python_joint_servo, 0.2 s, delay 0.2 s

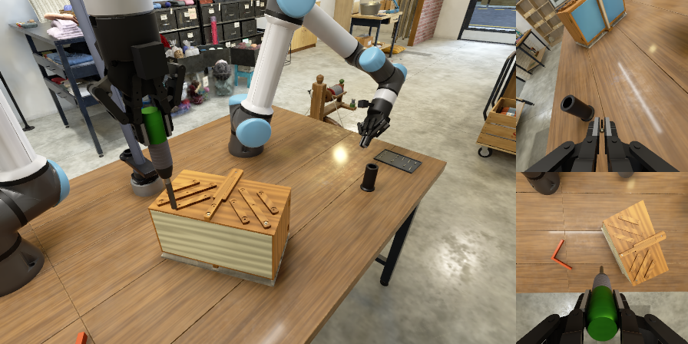R joints 20 -1 78 77 89 19, 459 -132 433, -1 2 -100, 0 100 2, 31. L joints -56 18 108 84 61 -2, 486 602 117, 9 -75 -65, -89 23 -39, 6. Camera 854 -306 619, -58 58 -57, 72 70 -3
right.servo_j([0.341, -0.018, 1.368, 1.343, 1.552, 0.339])
right.gripper.move(0.031)
left.servo_j([-0.986, 0.314, 1.877, 1.474, 1.062, -0.031])
left.gripper.move(0.006)

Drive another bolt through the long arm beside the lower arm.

right.servo_j([0.245, -0.028, 1.309, 1.269, 1.556, 0.244])
right.gripper.move(0.021)
left.servo_j([-0.924, 0.078, 2.075, 1.552, 1.028, -0.138])
left.gripper.move(0.005)
